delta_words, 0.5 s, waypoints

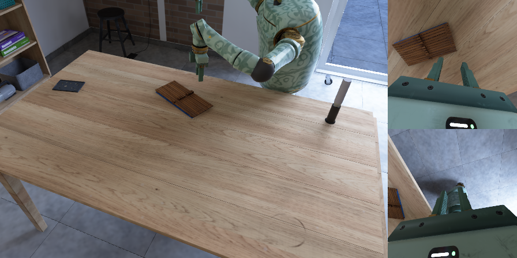R 33 681 1772, 0 100 0, 41 0 91, 27. L 29 722 1128, -1 100 1, 19 1 -98, 43. Base. Camera 948, 0 68 73, 100 -1 0

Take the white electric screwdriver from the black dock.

R right 0 tipaway 0 L right 36 up 77 near 82 cw 18 open 5 B500500500
